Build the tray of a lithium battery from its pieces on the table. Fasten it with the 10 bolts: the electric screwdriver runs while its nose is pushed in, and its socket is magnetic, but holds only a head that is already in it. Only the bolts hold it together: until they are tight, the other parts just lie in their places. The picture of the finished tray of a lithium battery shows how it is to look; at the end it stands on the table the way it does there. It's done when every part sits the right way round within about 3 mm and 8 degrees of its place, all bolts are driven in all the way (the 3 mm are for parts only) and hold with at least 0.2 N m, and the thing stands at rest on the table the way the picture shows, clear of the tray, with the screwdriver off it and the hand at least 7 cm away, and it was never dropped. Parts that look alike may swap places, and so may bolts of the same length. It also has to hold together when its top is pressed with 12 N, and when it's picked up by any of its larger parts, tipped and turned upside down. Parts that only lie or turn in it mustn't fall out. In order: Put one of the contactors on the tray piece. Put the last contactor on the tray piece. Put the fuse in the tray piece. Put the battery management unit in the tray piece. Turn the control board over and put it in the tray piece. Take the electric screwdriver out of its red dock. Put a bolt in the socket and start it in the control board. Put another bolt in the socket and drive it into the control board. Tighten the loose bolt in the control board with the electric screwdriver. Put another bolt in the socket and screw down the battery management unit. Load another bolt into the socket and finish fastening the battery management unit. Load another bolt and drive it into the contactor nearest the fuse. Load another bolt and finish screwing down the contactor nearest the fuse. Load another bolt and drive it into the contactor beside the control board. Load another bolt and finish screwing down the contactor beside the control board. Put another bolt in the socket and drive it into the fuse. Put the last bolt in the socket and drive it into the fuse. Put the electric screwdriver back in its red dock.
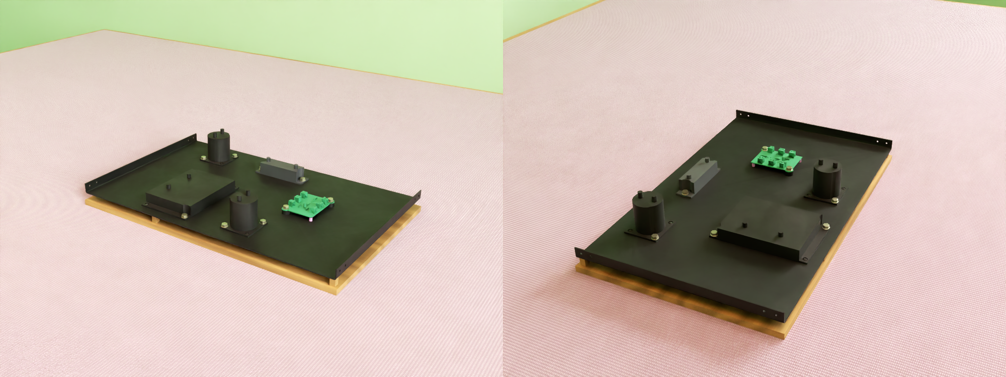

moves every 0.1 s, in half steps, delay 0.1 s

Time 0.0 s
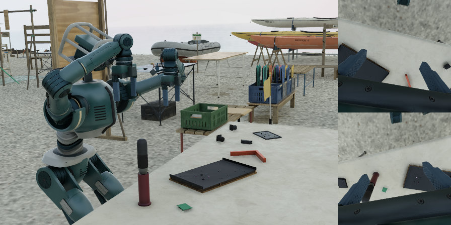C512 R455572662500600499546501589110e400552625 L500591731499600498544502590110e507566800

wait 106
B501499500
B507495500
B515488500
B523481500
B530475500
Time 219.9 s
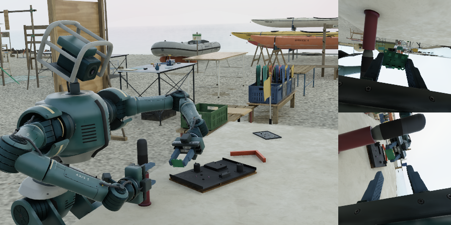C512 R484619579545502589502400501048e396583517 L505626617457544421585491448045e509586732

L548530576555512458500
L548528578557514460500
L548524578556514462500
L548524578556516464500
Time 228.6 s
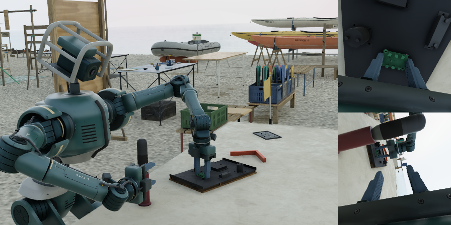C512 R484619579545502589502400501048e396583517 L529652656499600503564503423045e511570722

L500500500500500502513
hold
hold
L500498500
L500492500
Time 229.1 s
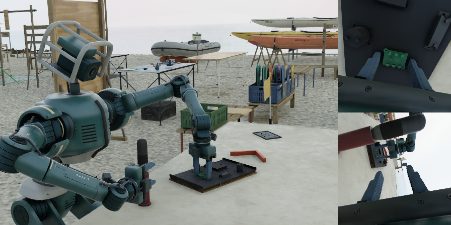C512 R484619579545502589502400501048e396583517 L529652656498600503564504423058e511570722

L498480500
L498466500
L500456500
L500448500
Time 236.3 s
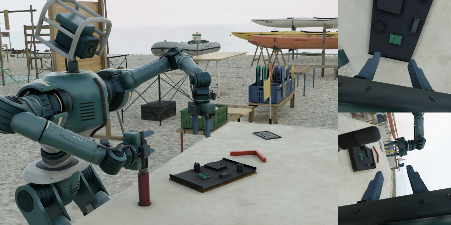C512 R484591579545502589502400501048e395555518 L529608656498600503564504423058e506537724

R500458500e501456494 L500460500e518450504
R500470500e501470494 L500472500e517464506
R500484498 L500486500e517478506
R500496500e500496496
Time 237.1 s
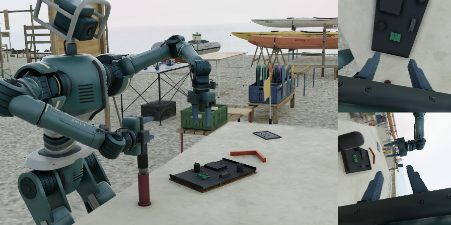C512 R484582579545502589502400501048e396545517 L529599656498600503564504423058e508526724

hold
hold
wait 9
R498500498498500500527
R495502491494500497500
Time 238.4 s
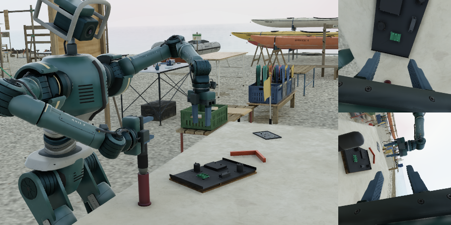C512 R484581579545502589502400501048e395545517 L529599656498600503564504423058e508526724

R488504483487498493500e478506498
R479504468477498485500e460512498
R469508456468496480500
R461510452455492473500
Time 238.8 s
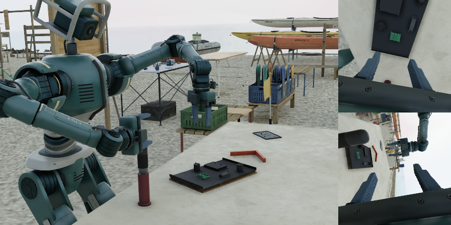C512 R481582574545510589495401513075e388546517 L529599656498600503564504423058e507526724

R461512455445488468500e445504502
R465514468437482465500
R471518485434476463500
R483516508430470462500
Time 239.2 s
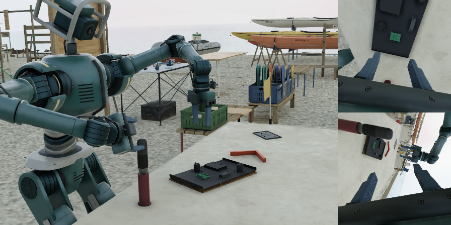C512 R473585566541535584470418549075e379546518 L529599655498600503564504423058e508526724

R491516527431466464500
R497516542431460466500
R501516548433454469500
R503514551435448473500
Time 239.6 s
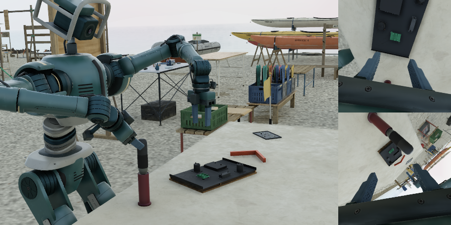C512 R471589572533564569437460567075e383540518 L529599656498600503564504423058e508526724

R503514551436446477500
R502512553440442481500e584430521
R502510553441438488500
R504510555445434492500
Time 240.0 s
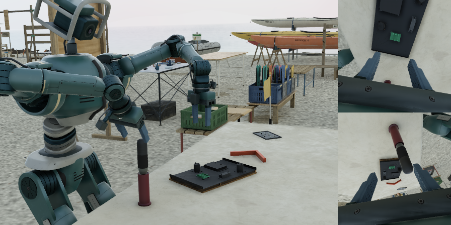C512 R472591581523584549413495549075e395531520 L529599656498600503564504423058e508526724

R506510557448434496500
R508508557452436501500
R508506553457442503500
R509504545467452506500
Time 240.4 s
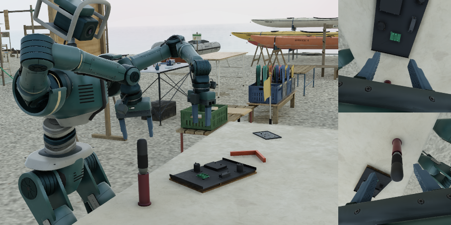C512 R473593593509597521400509502075e418516532 L529599656498600503564504423058e508526724

R506504537477462506500
R505504527485474504500
R502502516490486503500
R501500508496494502500
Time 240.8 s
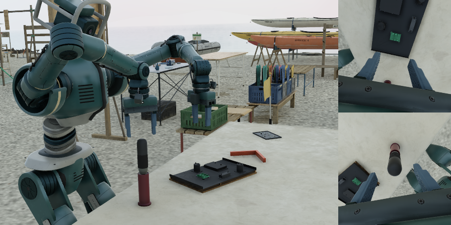C512 R475594601502600503404503472075e432512544 L529599656498600503564504423058e508526724

hold
hold
hold
hold
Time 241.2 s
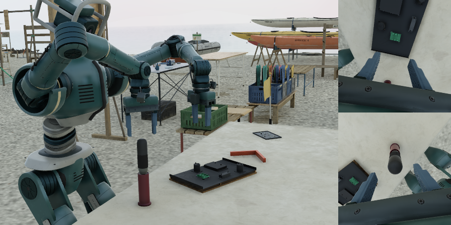C512 R475594602501600502405502469075e434511545 L529599656498600503564504423058e508526724

hold
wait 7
R500504498
R498512498
R498526500
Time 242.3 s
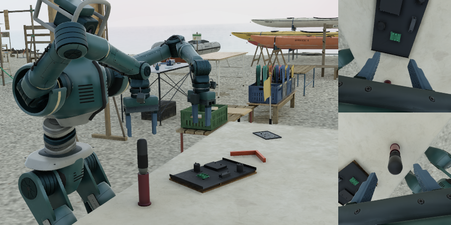C512 R475594602501600502405502469075e434511545 L529599656498600503564504423058e508526724

R498538502
R498552502e521514508
R498564500
R500566500
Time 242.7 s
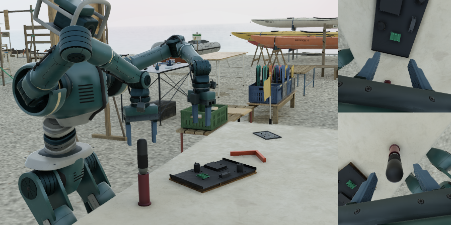C512 R474603602501600502405501470075e437514546 L529599656498600503564504423058e508526724

R502562500
R502548500
R500536500
R500522500
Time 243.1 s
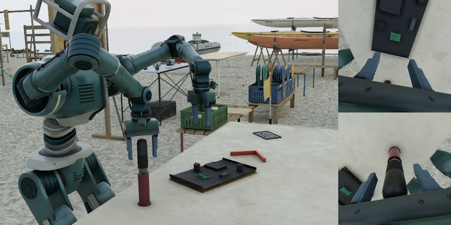C512 R475615602501600502405501469075e442519547 L529599656498600503564504423058e508526724

R500512500
R500504500
hold
R500500500500500500460
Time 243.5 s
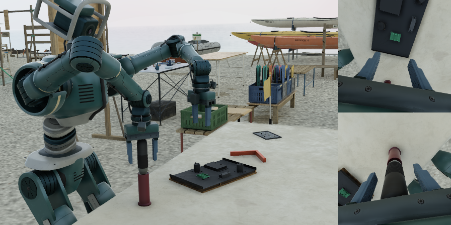C512 R475617602501600502405501470075e443521548 L529599656498600503564504423058e508526724

R500500500500500500460
R500500500500500500460
R500500500500500500460
R500500500500500500460
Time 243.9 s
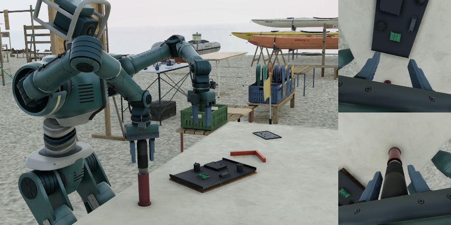C512 R475618602501600502405501470048e443521548 L529599656498600503564504423058e508526724

R500500500500500500460
R500500500500500500464
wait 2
R500496500
R498490500
R498476500
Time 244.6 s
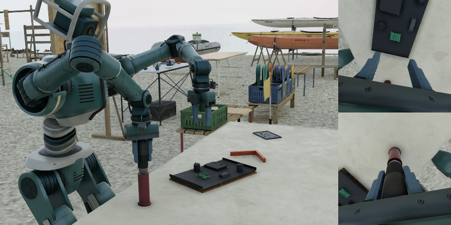C512 R475617602501600502405502470036e443521548 L529599656498600503564504423058e508526724

R498460500
R500442500
R502430500
R502418500
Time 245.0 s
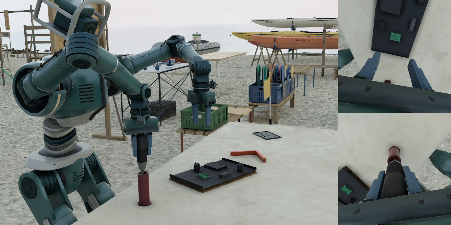C512 R474610602501600502405501470036e440518547 L529599656498600503564504423058e508526724

R500414500
R500420500
R500432500
R500452500
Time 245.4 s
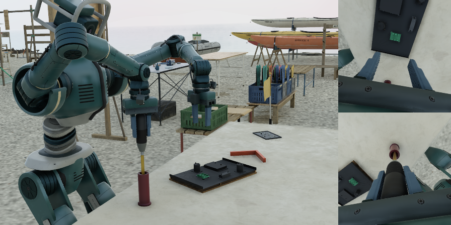C512 R474593602501600502405502470036e433511545 L529599656498600503564504423058e508526724

R500468502
R500484500
hold
R500498500
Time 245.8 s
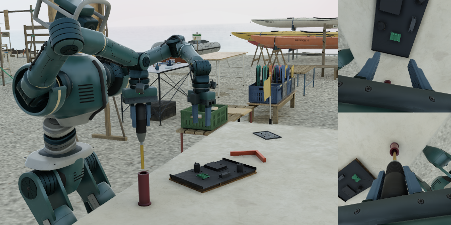C512 R474586602501600502405502470036e431508545 L529599656498600503564504423058e508526724

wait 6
B500501500
B500503500
B500505500
B500507500
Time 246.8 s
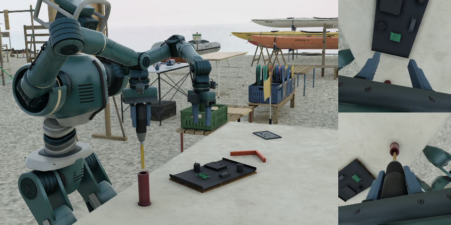C512 R475586602501600502405502470036e431509545 L529599656498600503564504423058e508526724

B500509500
B500511500
B500513500
B500515500
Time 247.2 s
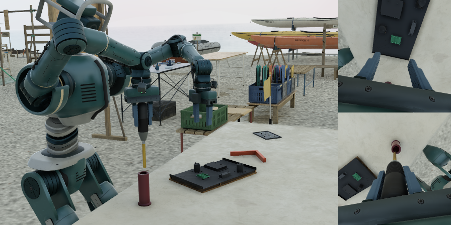C512 R476586605501600502405502470036e432509549 L531599659498600503564504423058e509526728

B500517500
B500519500
B500521500
B500523500
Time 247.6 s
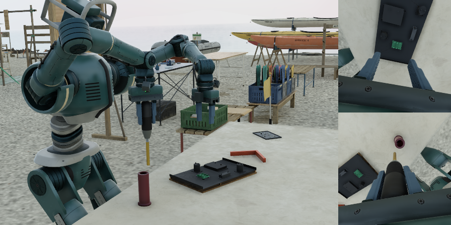C512 R479586611501600502405502470036e435509555 L534599665498600503564504423058e512526734

B500524500
B500526500
B500528500
B500530500
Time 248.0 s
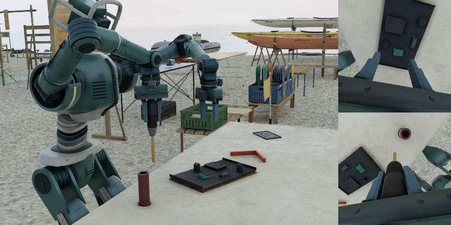C512 R484586620501600502405502470036e440509564 L538599674498600503564504423058e517526743

B500531500
B500532500
B500533500
B500535500
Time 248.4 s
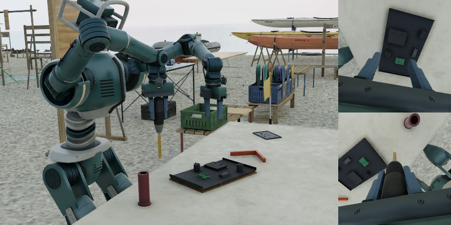C512 R489586632501600502405502470036e446509575 L544599686498600503564504423058e522526754

B500536500
B500538500
B500538501
B500539501
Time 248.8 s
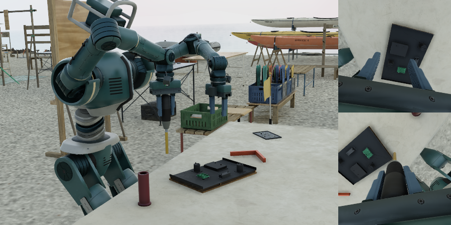C512 R496586646501600502405502470036e452509589 L550599699498600503564504423058e529526768

B500540500
B500541500
B500541500
B500541500
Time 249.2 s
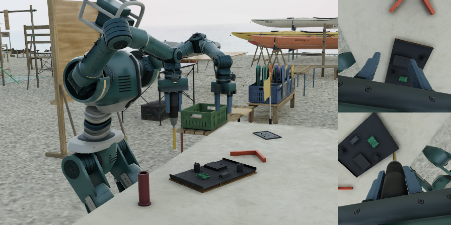C512 R504586663501600502405502469036e461509608 L559599717498600503564504423058e538526787

B500542500
B500542500
B500543500
B500542500
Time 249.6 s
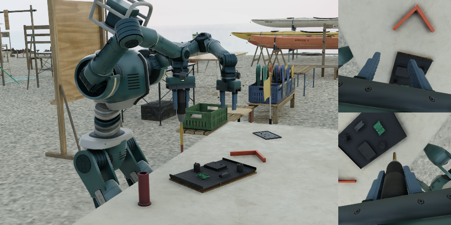C512 R511586676501600502405502469036e467509620 L565599730498600503564504423058e544526799

B500542500
B500542500
B500542500
B500542500
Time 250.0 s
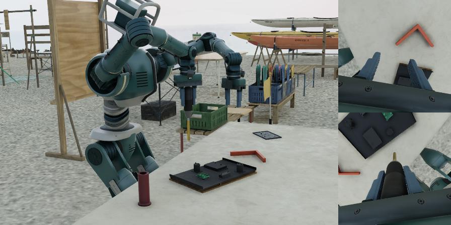C512 R519586692501600502405502469036e475509636 L573599746498600503564504423058e552526815

B500541500
B500541500
B500540500
B500539500
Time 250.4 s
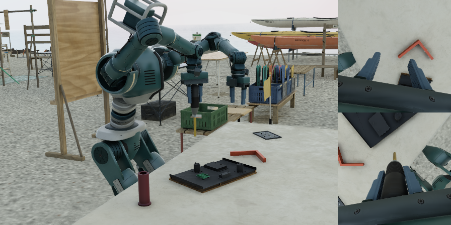C512 R526586708501600502405502469036e483509651 L581599762498600503564504423058e559526830

B500538500
B500537500
B500536500
B500535500
